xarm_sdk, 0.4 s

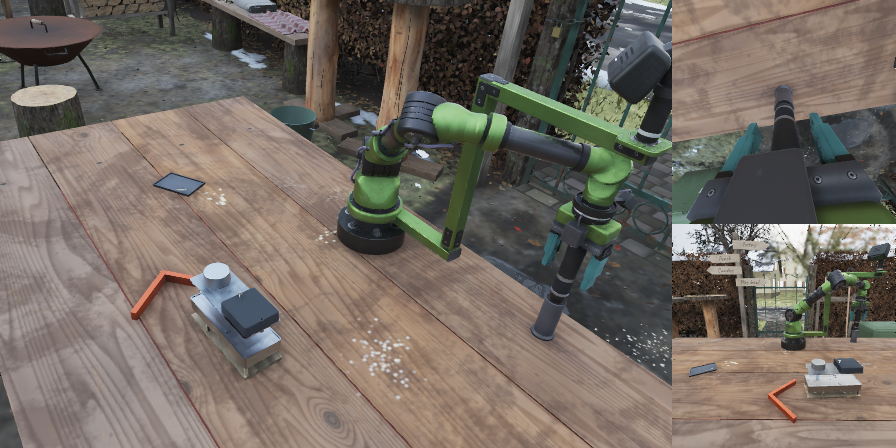R -76 449 167, -2 -1 -100, -1 -100 1, 71. Camera 760 763 756, -53 -63 -56, -79 60 7
arm.set_servo_cartesian([-75.9, 448.7, 167.5, 179.7, 1.3, -0.4])
arm.set_gripper_position(641)

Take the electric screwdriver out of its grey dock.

arm.set_servo_cartesian([-79.7, 448.4, 167.0, 179.9, 0.2, -0.4])
arm.set_gripper_position(578)
